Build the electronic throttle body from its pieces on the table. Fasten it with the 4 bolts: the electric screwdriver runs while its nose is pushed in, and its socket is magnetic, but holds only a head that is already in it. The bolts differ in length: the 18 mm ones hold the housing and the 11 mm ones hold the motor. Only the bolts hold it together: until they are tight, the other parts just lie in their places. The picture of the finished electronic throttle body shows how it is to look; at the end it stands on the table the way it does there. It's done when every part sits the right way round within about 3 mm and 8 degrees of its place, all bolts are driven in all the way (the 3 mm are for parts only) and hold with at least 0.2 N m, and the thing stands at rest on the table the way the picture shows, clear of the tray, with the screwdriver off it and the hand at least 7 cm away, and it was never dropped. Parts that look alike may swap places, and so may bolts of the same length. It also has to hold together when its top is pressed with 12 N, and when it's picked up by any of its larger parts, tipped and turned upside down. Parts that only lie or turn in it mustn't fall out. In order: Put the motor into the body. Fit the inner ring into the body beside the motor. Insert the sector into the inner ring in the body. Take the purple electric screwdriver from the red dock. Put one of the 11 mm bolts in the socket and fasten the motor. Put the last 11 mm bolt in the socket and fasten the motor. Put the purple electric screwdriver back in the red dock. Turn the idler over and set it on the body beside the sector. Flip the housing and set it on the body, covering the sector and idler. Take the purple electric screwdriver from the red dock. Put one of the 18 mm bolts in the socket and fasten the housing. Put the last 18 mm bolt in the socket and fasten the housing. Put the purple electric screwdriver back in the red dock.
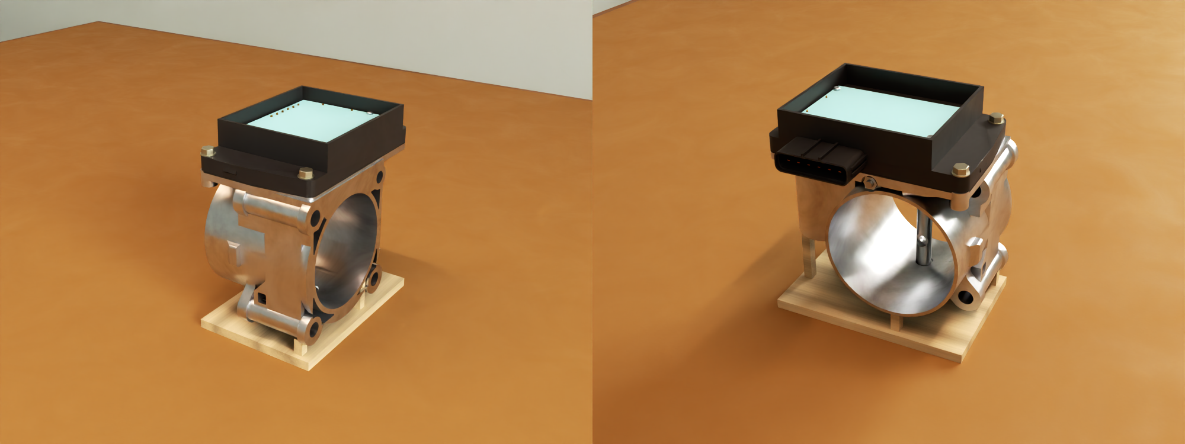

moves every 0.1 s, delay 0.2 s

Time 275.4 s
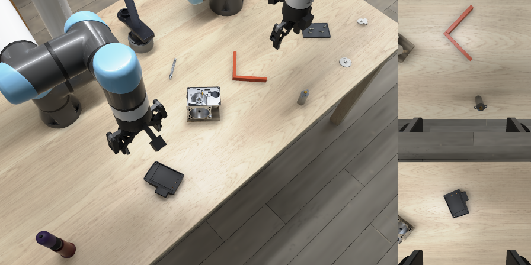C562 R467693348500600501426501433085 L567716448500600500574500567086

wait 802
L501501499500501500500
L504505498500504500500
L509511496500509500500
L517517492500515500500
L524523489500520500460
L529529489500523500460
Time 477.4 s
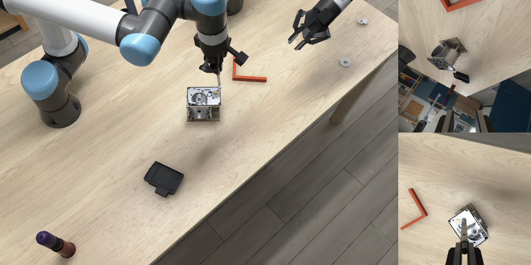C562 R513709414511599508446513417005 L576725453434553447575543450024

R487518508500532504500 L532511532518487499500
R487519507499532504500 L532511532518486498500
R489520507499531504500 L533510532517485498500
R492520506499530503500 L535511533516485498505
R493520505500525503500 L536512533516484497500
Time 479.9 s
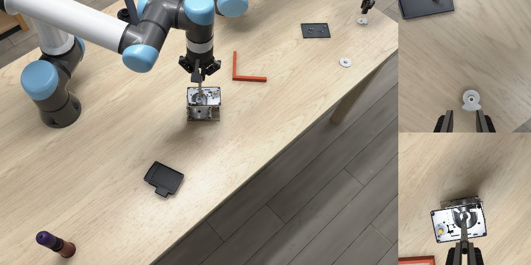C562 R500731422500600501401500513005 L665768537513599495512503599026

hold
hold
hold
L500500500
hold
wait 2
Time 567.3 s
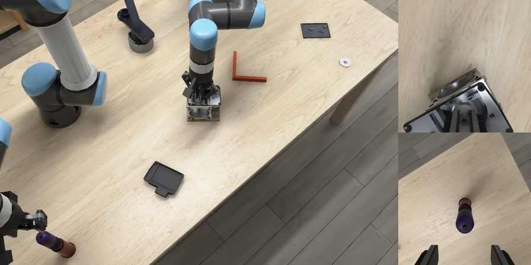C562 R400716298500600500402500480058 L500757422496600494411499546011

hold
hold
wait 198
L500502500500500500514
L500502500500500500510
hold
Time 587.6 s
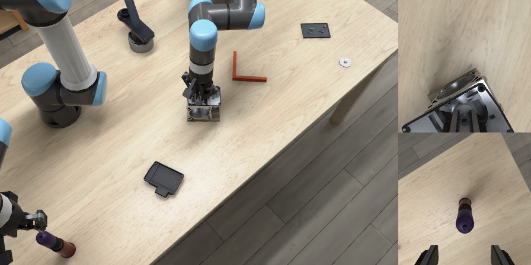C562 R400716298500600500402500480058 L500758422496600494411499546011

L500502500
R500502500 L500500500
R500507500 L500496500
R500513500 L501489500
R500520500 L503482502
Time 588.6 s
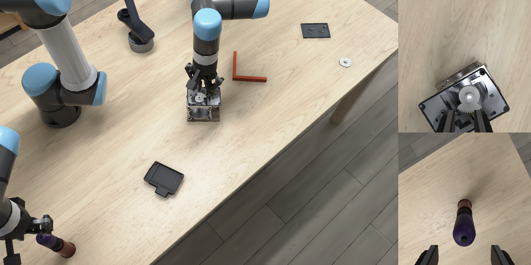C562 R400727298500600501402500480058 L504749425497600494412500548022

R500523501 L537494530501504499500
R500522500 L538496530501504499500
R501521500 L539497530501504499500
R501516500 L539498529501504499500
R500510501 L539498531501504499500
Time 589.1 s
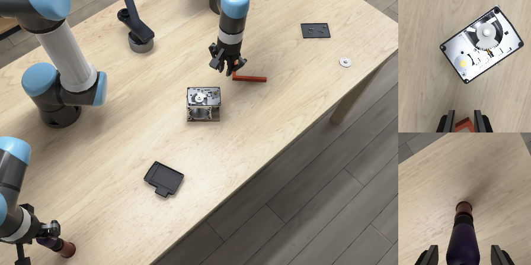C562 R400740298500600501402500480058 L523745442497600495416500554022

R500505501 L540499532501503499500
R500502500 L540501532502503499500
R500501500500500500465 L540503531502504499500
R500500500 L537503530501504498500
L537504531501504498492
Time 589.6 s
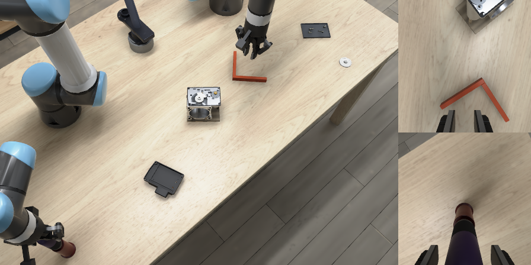C562 R400745299500600501402500480058 L545744459497600496420500560022

L537504533501504499500
L537505533501504499500
L537507533501504499500
L537508533502503499500
L539509533502503499500
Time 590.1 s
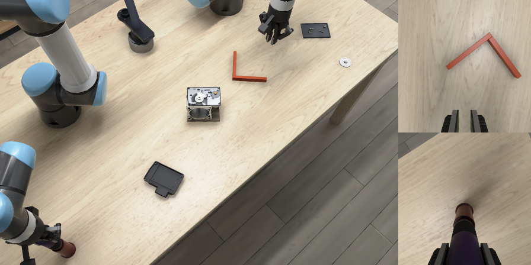C562 R400745299500600501402500480035 L563746475497600496424500565013

L541509533501504498500
L539510531501504498500
L539509529501504499500
L538509528502504499500
L538510529502504499500
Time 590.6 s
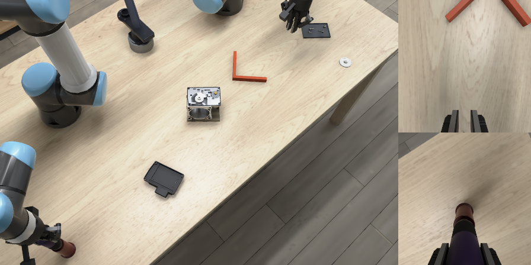C562 R400745299500600500402500480035 L586751495498600497430500571014

L537511530501503499500
L538513530501503499500
L539515528501504499500
L540517528501504498500
L540518529501504498500
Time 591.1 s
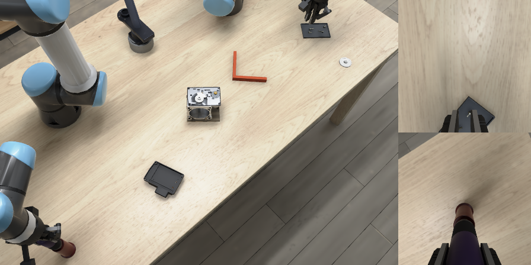C562 R400745299500600501402500480035 L606757512498600499435500576014

L537519528501504499500
L534520527501504499500
L528519523501503498500
L521518518501502499500
L513515511501502499500
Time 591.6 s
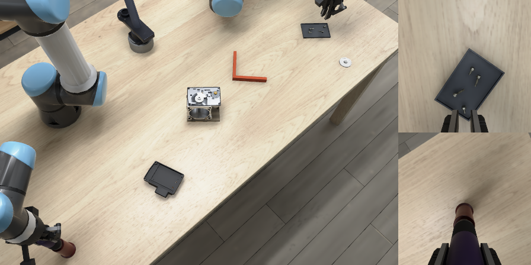C562 R400745299500600500402500480035 L626767528499600500441499581014

L506511504
L502506500
L500503499
hold
hold
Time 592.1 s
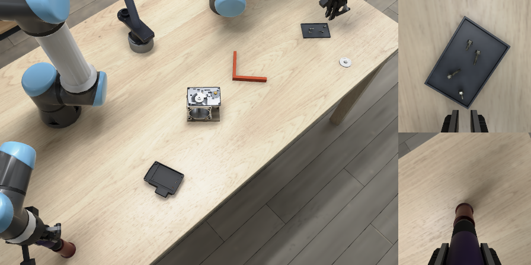C562 R400745299500600501402500480035 L632774533499600500443499582014

hold
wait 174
L498504498
L496509495500500500503
L494514492500501500500
L493517492
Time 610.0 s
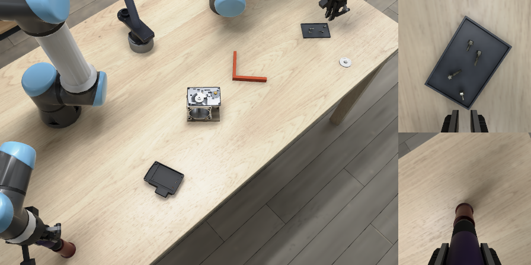C562 R400745299500600501402500480035 L632775533500600501443499582014

L495517494
L498514497
L499510499
L499507499
hold
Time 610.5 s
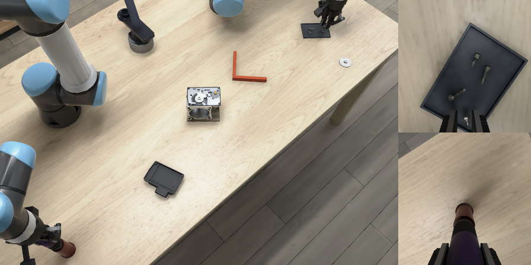C562 R400745299500600501402500480035 L629783529500600501444499583017

hold
hold
L499502500500500500490
hold
hold
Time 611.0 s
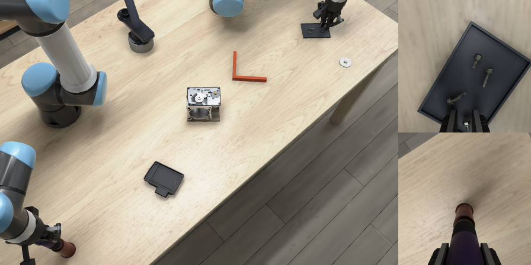C562 R400745299500600501402500480035 L629785529500600501444499583016

hold
hold
L499500500500500501497
L499496501500500501497
L500494505500500500497
L500495510
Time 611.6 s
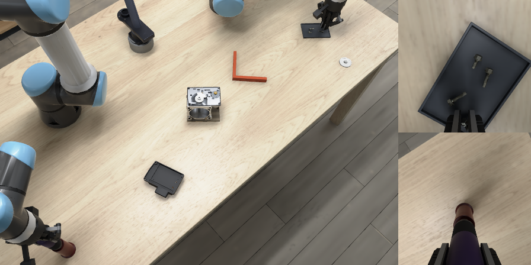C562 R400745299500600501402500480035 L629784529500600501444499583008

L500498514
L500500517
L499500518
L498499518
L499499515
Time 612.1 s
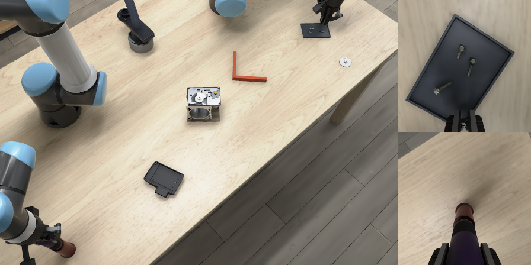C562 R400745299500600501402500480035 L629783534500600501444500583008

L500499513
L500502508
L499505502
L499507499
L500508499
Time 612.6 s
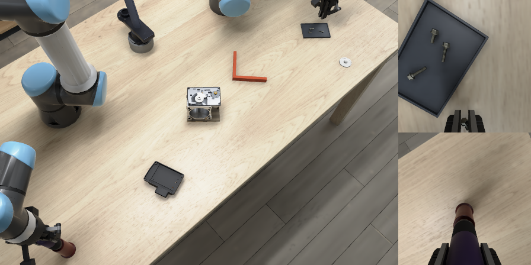C562 R400745299500600501402500480035 L628783543500600500444500583008

hold
L500502500500500500504
hold
hold
L503499502
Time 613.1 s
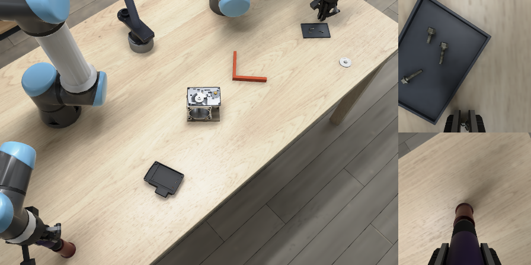C562 R400745299500600501402500480035 L628785542500600501444499583013

L506499504
L507499505
L508499506
L507500505
L505502503
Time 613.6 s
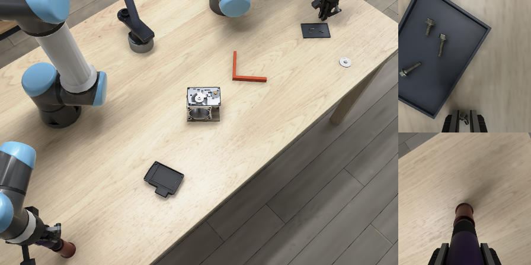C562 R400745299500600501402500480035 L630785544500600501444499583012

L503502501
hold
L500500500
hold
hold
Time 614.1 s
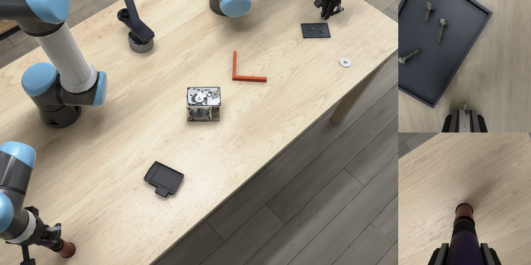C562 R400745299500600501402500480035 L632786545500600501444499583012

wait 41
L499500499
L498500499
L498500499
hold
hold
L500499500500500500488
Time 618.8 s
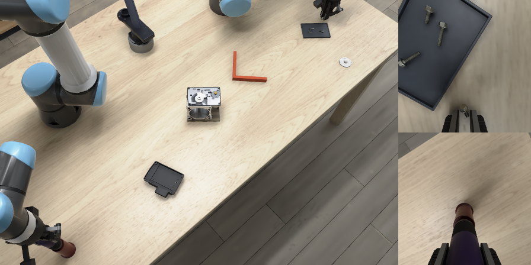C562 R400745299500600501402500480035 L632786545500600501444499583012

hold
L500500500
hold
hold
hold
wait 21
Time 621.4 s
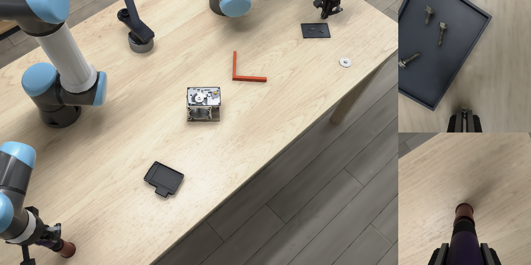C562 R400745299500600501402500480035 L632786545500600501444499583003

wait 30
R500498500 L500499500
R500494500 L500495500
R500486500 L498490497500501501500
R500477501 L495484491499501503500
R500468501 L491479484499502506500
R500461501 L484476476499503508500
R501461502 L478476469499503510500
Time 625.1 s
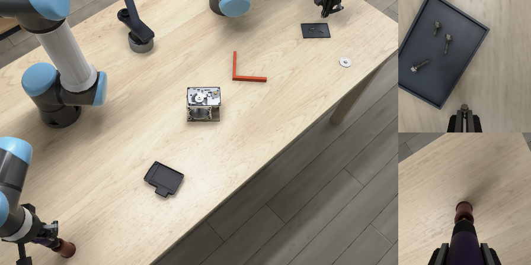C562 R400738299500600501402500480035 L630780542497600500445499583003

R506463504 L475475463499503511500
R512466507 L475477460498504512500
R518468512500499500500 L476480459497504512500
R523470516 L477483459497504513500
R528472519 L476483458497504513500
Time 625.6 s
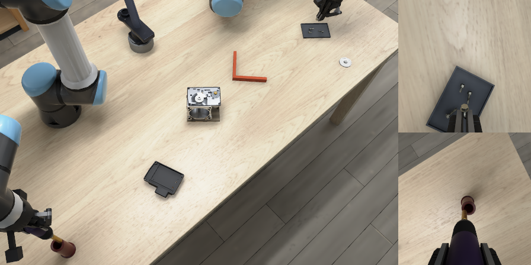C562 R403720301499600500402499479035 L619768525482598499451492587003

R531475521500499499500 L475483457497503512500
R532477522 L474484457497503511500
R533479523 L474486458497503511500
R533480524501499500500 L473487459496503512500
R534479524 L473488459496503512500
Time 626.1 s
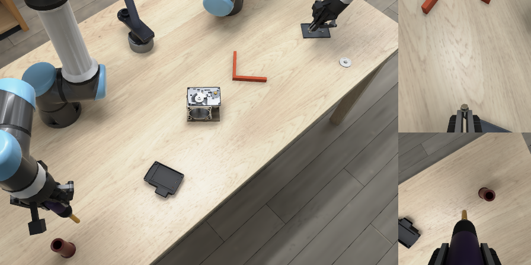C562 R418705312500600500402500478035 L606759502462592497459486590003

R535479525 L475488459496503511500
R536480526500499499500 L475488459497502511500
R535481527 L473489458497502512500
R535482527 L472490457496503512500
R537483527 L473490457495502512500
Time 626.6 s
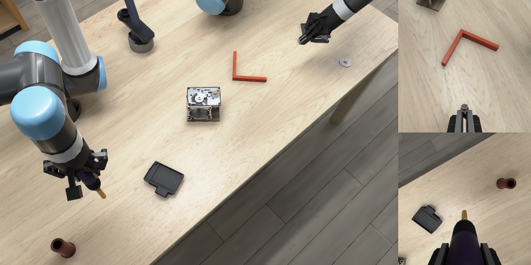C562 R438694328499600500403499476035 L591751477443582495468483593003

R538485527501499499500 L473491458496502511500
R537485528 L474492458496502511500
R536485527 L475492458495502512500
R536485526500499500500 L475492458495502512500
R537486525 L473491457496502511500
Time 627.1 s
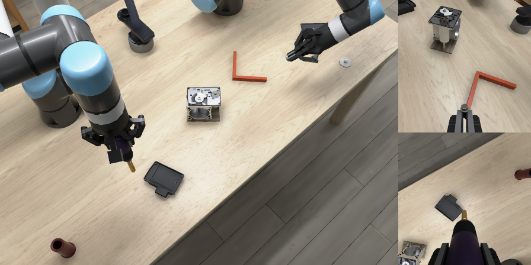C562 R458685344500600501403500475035 L576746454428569493476484596003

R539489525 L472490456496501511500
R540492526501499499500 L470491454495501512500
R539494527 L469493455495501512500
R538494527 L468493456495501512500
R537494526 L468491459495501512500
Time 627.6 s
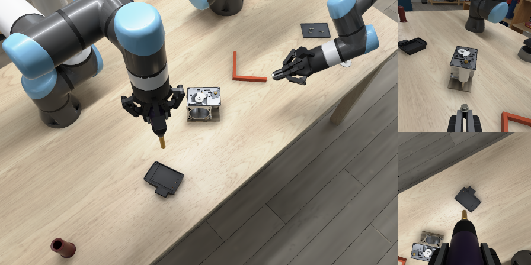C562 R479679359499600501404499474035 L561741430415552492483488598003

R537495526501499499500 L468490461495501511500
R537496528 L467490461495501512500
R536497527500499499500 L468491462495501512500
R536498525 L467493463495500512500
R535501525500499500500 L466494464495500511500
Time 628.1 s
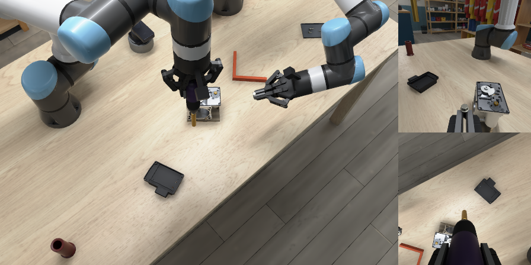C562 R499676375500600501404500473035 L544735408406534491488494599003

R533503525501499500500 L467494468495500511500
R529505522 L471495474496500509500
R522508516 L475499482498500506500
R514509510 L481501489499500504500
R507507505 L487503495
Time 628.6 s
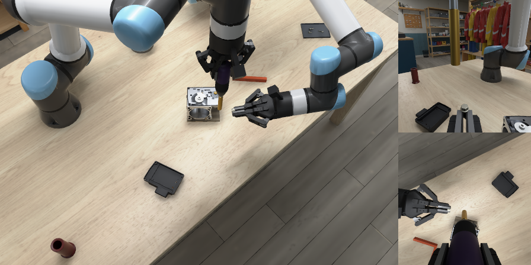C562 R516678388499600501404500471035 L527732391402517490490500600003

R502503501 L493502498
L496502500
hold
L500500500
hold
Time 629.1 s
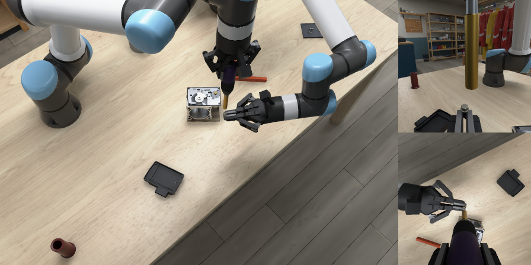C562 R519681390500600501404500471035 L522733389401514490490500600003

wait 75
R500500500
R500502499
R501504498
R501507497
R501508497
R500506497
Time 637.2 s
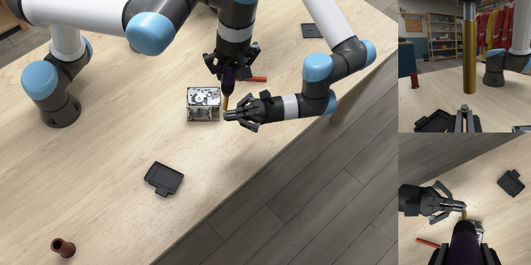C562 R519682389500600501404500471035 L522733389401514490490500600003

R500503498
R500501499
hold
hold
hold
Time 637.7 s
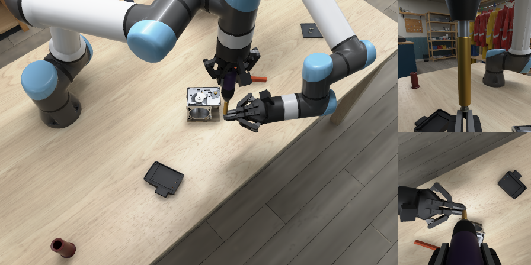C562 R519685388500600501404500471035 L522733389401514490490500600003

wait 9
R500500500
R500502499
R500503499
R500503499
R500503500 L500499500
R501504500
R500504500
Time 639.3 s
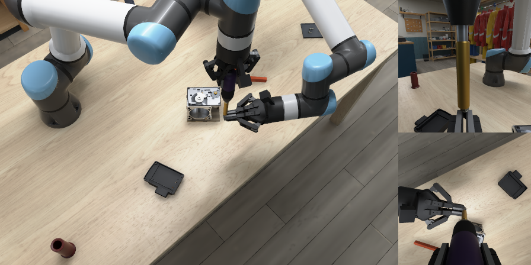C562 R519687388500600502404500471035 L522733389402514490490500600003

R500505500
R500505500
hold
hold
hold
